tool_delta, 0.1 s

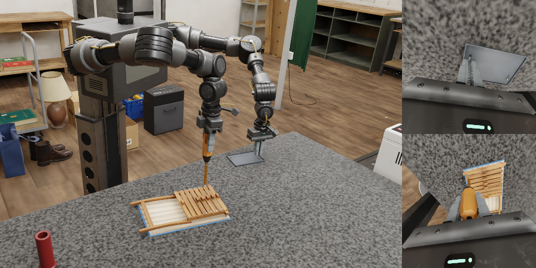R 55 618 1161, -3 100 -2, 36 0 -93, 31. L 298 801 1461, 0 100 0, -93 0 -37, 7. Base. Camera 829, 2 44 90, 100 -5 0

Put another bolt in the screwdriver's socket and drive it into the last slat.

R498495502500500500469 L503500508500500500502 B500500500
